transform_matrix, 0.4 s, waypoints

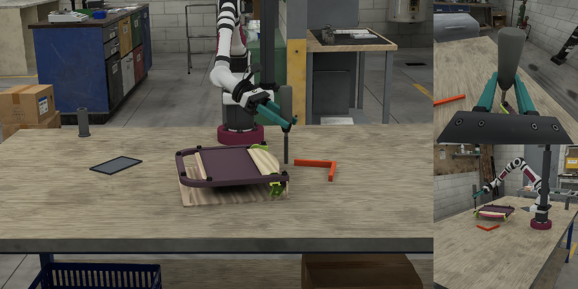R 560 140 216, 51 75 -42, 83 -56 -1, 34. Camera 2108 45 635, -95 -6 -29, -5 100 -3
matrix: 0.241 0.828 0.506 0.560 0.343 -0.561 0.754 0.140 0.908 -0.008 -0.419 0.216; gripper: 0.034

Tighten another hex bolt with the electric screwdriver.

matrix: 0.243 0.809 0.536 0.572 0.338 -0.588 0.734 0.141 0.909 0.003 -0.416 0.216; gripper: 0.000
